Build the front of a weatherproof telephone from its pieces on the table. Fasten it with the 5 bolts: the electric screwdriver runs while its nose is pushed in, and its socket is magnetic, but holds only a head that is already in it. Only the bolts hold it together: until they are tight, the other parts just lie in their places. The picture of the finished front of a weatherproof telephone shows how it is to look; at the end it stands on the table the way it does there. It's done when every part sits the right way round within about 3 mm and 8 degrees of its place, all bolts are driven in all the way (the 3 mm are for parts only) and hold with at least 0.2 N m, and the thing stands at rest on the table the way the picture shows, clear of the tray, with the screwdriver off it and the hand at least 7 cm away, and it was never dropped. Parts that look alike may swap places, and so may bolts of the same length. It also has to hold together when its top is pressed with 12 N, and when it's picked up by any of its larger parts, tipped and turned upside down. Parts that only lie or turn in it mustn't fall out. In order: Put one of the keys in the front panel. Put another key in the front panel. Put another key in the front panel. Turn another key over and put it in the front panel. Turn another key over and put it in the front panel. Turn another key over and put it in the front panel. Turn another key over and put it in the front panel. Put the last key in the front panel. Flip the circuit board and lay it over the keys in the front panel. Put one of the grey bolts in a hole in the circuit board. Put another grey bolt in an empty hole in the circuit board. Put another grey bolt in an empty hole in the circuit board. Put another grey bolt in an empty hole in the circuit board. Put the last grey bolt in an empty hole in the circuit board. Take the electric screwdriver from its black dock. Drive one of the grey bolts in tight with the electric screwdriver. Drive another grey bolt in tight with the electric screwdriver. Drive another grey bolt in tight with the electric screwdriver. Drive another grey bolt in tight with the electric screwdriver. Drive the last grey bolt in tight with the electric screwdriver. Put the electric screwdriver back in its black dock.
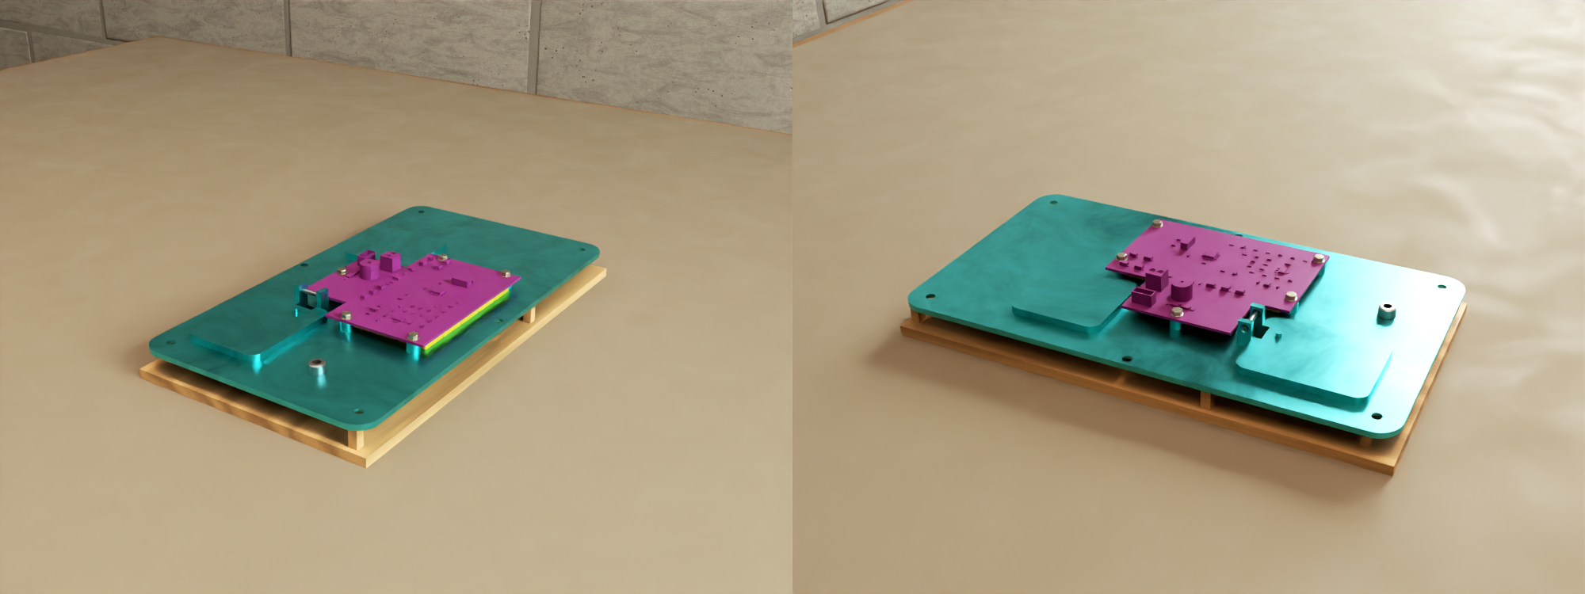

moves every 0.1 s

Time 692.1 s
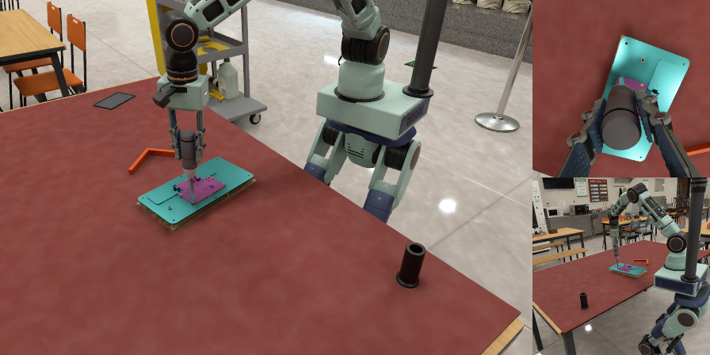C534 R451621457497600502401497515036e530516487

R493501504497500495500
R496501502499500497500
R498501501
R499501501
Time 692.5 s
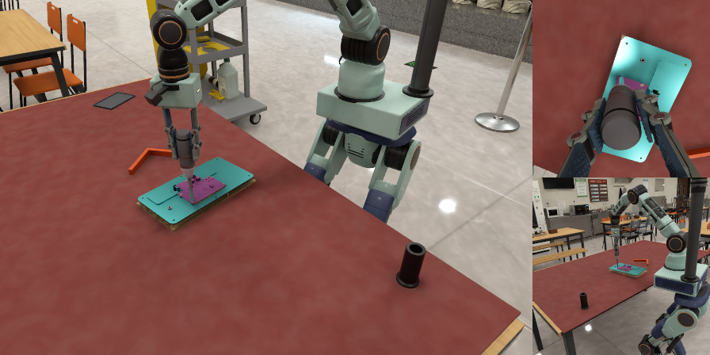C534 R450621458501600500401501514036e526518489

hold
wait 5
R500502500
R500503500
R500504500
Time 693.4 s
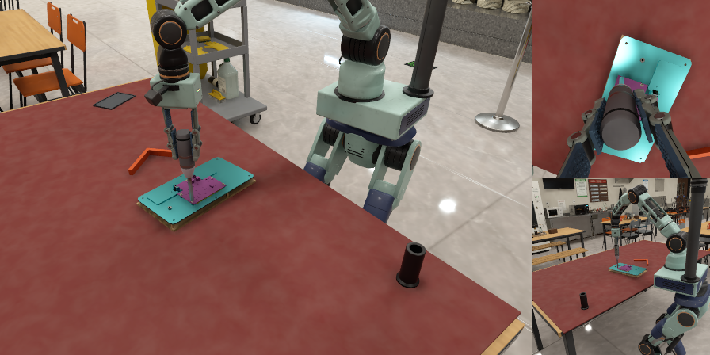C534 R449621458501600500401501515036e526518489

hold
hold
R500504501
hold
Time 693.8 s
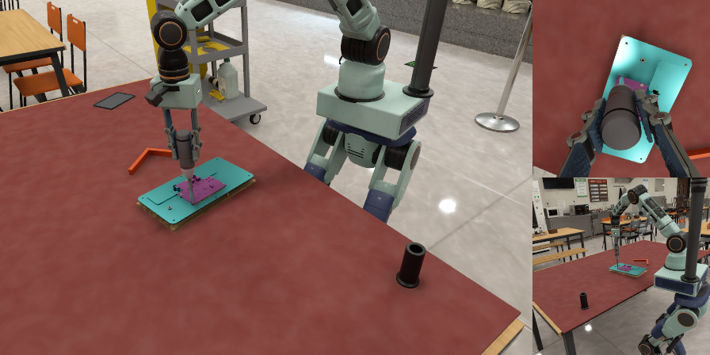C534 R450621458501600499401501514036e525518489

R499504500
hold
hold
R500503501
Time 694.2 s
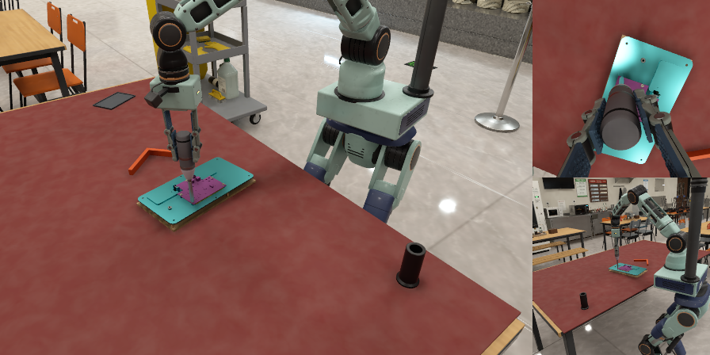C534 R449622458502600499401502515036e525518489

R500504501
hold
hold
R499504500
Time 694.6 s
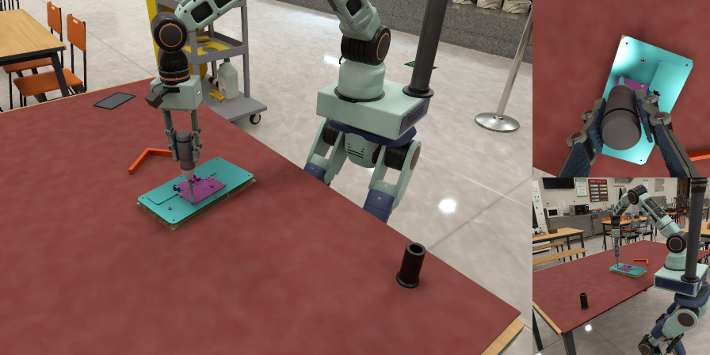C534 R449622458502600499401502514036e525518489

hold
hold
hold
hold
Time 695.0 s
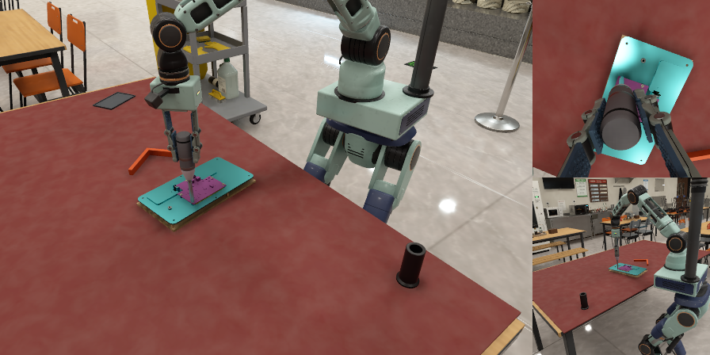C534 R449622458502600499401502515036e525518488

hold
hold
hold
hold
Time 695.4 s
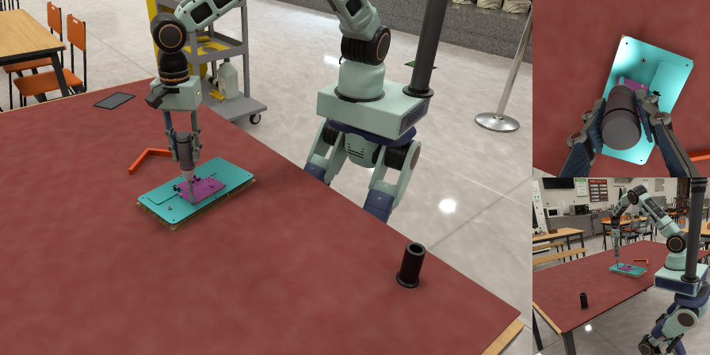C534 R449622458502600499401502515036e525518488

hold
hold
R500503500
hold
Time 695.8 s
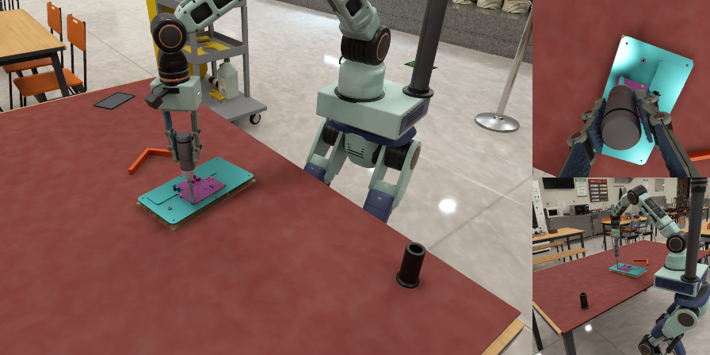C534 R449623458502600499401502515036e525518488

R500504500
hold
hold
R499504501
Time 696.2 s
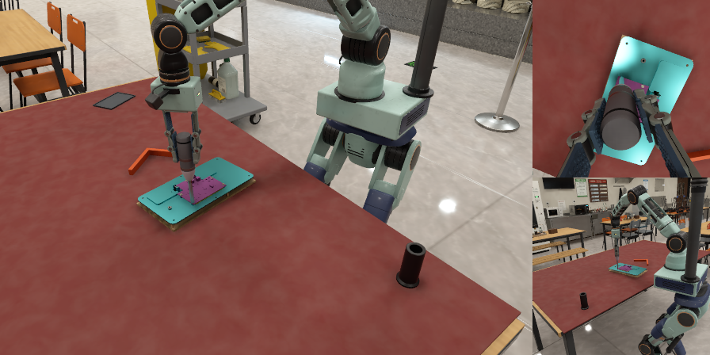C534 R449623458502600500401502514036e525518488

hold
hold
R500504500
hold
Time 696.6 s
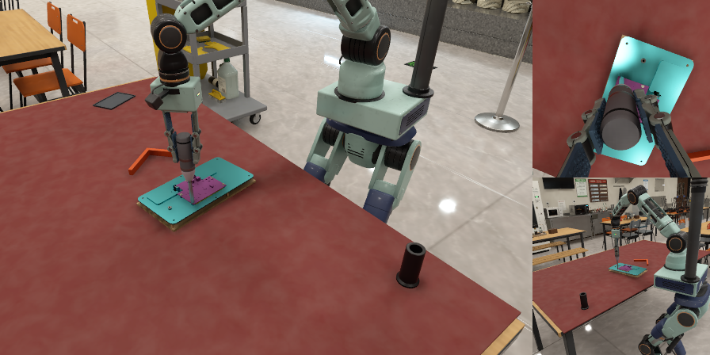C534 R449623458502600499401502514036e525518488

hold
hold
R500505501
hold
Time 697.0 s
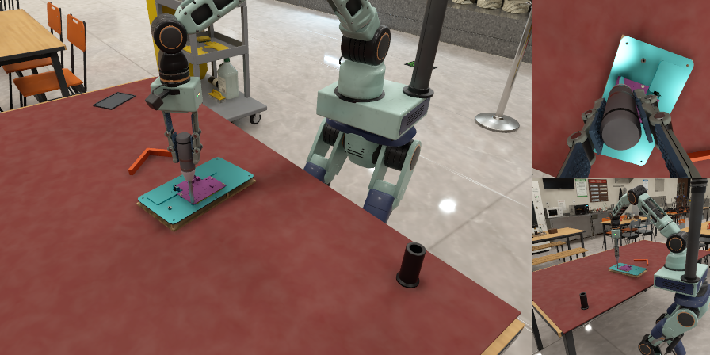C534 R449623458502600499401502514036e525518488

hold
R499504500
hold
hold
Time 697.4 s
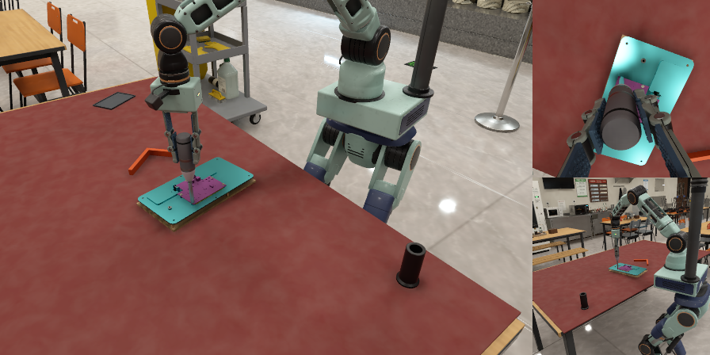C534 R449623458502600500401502514036e525518488

R500505501
hold
hold
R500504500
hold
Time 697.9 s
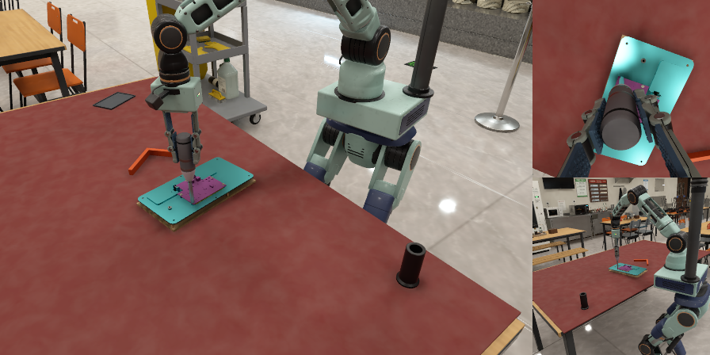C534 R449623458502600499401502514036e525518488

hold
hold
hold
R499505501
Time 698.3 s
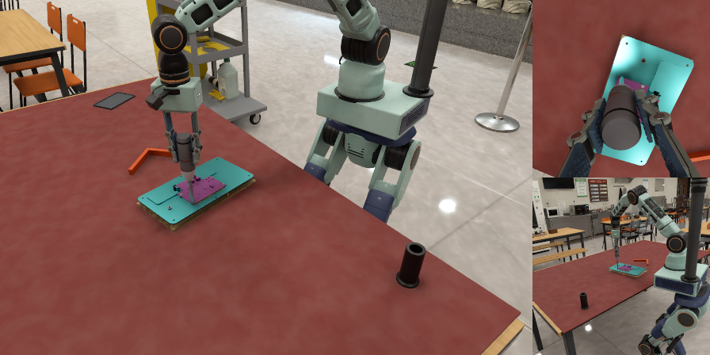C534 R449623458501600499401502514036e525518488

hold
hold
R500504500
hold
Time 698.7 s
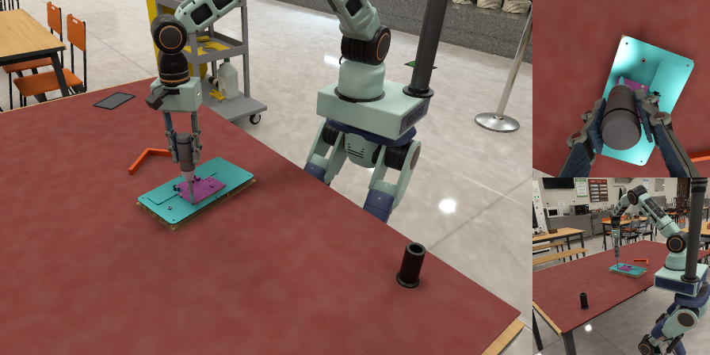C534 R449623458502600499401502514036e525518488

hold
hold
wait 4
Re501503495
hold
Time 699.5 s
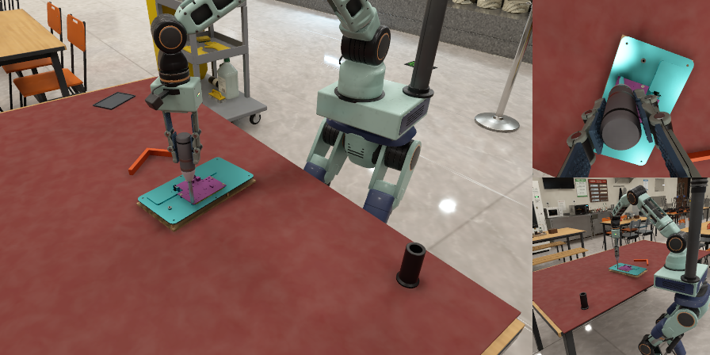C534 R449623458502600499401502514036e525519488

R500505500
hold
hold
R499502501
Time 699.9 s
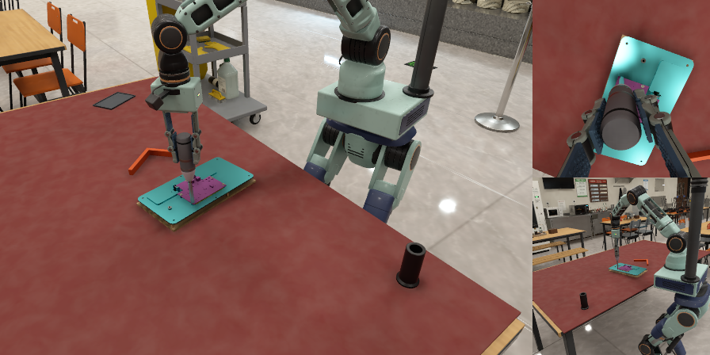C534 R449623458502600500401502514036e525519487

R499498501
R500494501
R500491501
R500486501
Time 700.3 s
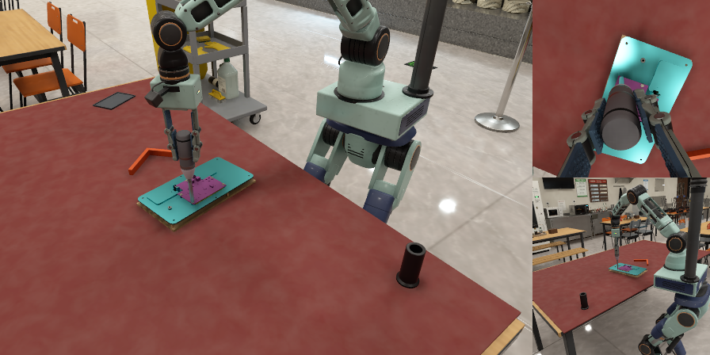C534 R449621459501600500401501515036e526518488

R499483501
R500490499
hold
hold
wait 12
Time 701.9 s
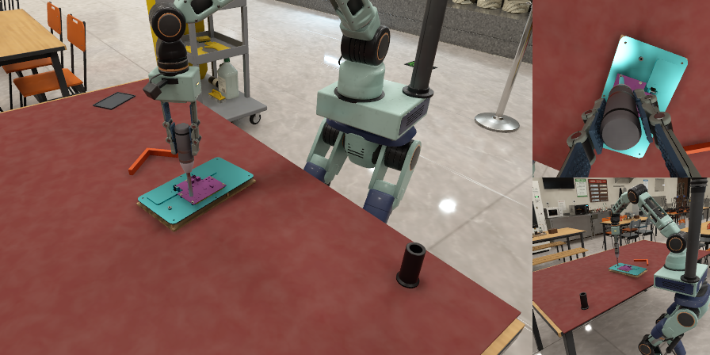C534 R449617459501600500401501515036e527517489

hold
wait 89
R503492499
R507481498500498500500
R518478492500495500500
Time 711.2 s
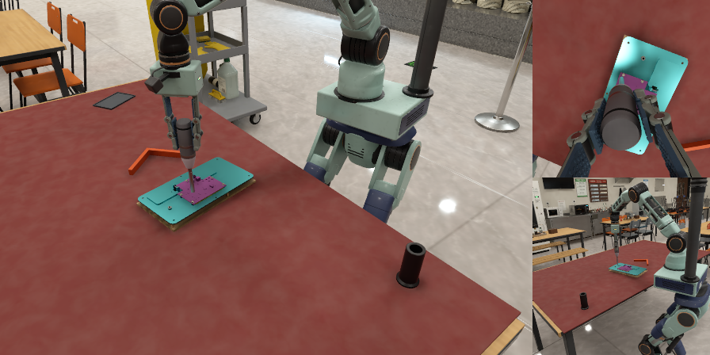C534 R451612458501600500401501512036e529515490

R532485485500492500500
R543491479500490500500
R546492478500489500500
R546492478500489499500
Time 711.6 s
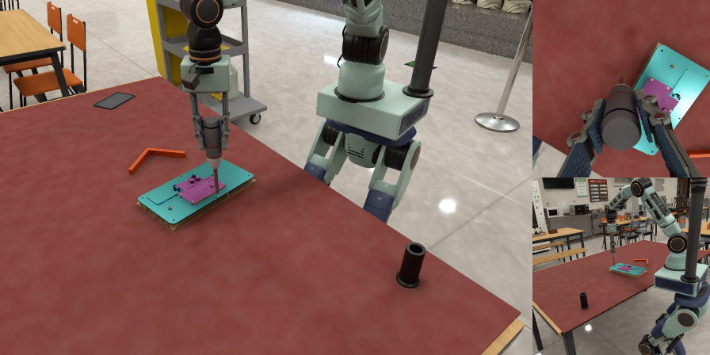C534 R470609449501600500400501497036e540508492

R545494477500489499500
R547495476500489499500
R547494478500489499500
R546493479500489499500
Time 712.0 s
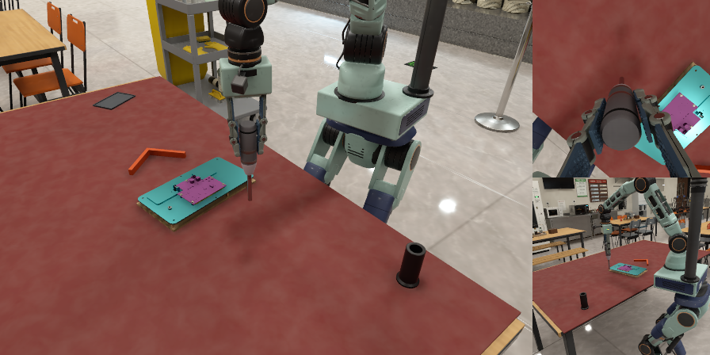C534 R491606438501600500402501480036e550504494

R544493479500489500500
R545494478500489499500
R545494479500489499500
R545495480500489500500
